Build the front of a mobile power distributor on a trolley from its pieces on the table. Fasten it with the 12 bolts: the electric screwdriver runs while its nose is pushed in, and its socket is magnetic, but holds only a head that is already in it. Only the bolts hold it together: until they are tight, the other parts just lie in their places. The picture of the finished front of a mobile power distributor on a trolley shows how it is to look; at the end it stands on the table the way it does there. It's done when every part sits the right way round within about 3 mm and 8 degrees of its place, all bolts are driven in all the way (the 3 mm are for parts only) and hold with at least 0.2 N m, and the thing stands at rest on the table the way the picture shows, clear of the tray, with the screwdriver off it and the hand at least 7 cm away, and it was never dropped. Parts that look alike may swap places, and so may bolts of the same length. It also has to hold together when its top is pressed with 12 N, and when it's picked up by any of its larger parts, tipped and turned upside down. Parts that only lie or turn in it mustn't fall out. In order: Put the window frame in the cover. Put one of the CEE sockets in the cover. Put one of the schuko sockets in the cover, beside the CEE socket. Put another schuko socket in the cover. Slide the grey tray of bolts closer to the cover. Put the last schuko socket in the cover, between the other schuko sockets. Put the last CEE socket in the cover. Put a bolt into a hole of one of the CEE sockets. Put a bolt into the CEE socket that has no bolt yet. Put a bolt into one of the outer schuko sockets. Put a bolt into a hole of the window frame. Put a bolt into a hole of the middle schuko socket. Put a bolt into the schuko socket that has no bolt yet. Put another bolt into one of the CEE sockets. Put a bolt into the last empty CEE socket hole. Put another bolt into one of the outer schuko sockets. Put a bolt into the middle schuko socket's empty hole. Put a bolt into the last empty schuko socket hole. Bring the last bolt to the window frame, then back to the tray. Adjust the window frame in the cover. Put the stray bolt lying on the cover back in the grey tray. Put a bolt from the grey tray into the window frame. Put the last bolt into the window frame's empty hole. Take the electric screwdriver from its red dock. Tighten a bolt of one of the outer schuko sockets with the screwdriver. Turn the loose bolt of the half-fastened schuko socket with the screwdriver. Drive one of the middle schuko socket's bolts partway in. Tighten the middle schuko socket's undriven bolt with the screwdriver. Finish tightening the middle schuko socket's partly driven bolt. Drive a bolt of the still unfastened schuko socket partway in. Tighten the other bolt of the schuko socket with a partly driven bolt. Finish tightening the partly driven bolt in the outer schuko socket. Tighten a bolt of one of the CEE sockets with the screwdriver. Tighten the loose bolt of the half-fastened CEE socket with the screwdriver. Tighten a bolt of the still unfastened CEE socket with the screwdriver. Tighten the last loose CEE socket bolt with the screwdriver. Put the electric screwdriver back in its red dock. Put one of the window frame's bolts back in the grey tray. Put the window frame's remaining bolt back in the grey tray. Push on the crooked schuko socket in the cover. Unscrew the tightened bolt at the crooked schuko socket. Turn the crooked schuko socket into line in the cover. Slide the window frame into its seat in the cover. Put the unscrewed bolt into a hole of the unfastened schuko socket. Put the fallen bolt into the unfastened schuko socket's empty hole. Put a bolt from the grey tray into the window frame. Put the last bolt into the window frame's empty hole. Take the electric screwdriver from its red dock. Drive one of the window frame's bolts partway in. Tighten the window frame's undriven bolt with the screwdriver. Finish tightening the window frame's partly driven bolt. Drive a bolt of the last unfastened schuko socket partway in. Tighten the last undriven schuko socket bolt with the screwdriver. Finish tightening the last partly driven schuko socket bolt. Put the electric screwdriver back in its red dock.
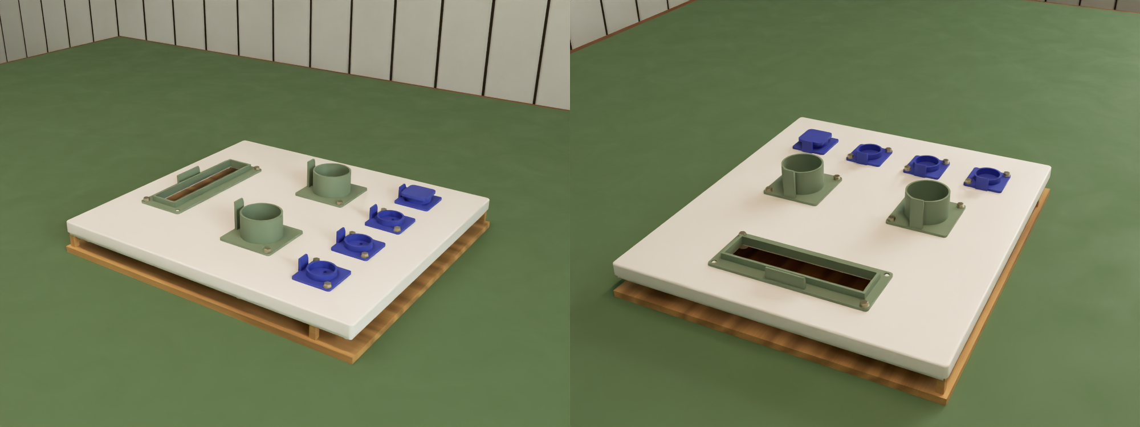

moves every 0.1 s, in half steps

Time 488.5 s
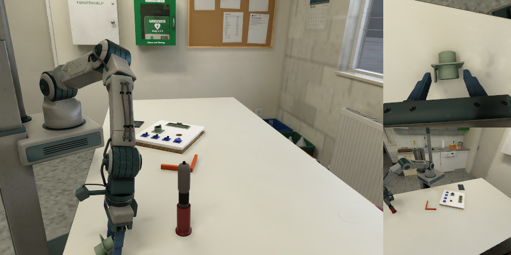C520 R455637394485599493456500590061e443529468

R500500500500500500460
R500500500500500500490
R500500500500500500490
R500500500500500500490
hold
hold
